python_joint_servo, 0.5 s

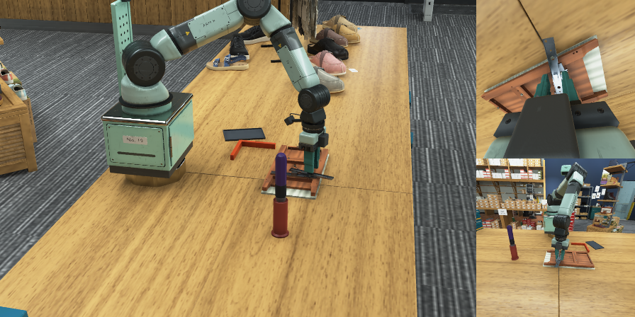R joints -29 61 -31 97 50 37 -13, 501 34 59, 0 0 -100, -30 -95 0, 26. Camera 688 -1697 901, -21 88 -43, 97 23 -1
arm.servo_j([-0.512, 1.070, -0.548, 1.693, 0.871, 0.640, -0.233])
arm.gripper.move(0.026)

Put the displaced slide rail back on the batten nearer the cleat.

arm.servo_j([-0.504, 1.083, -0.537, 1.688, 0.878, 0.627, -0.238])
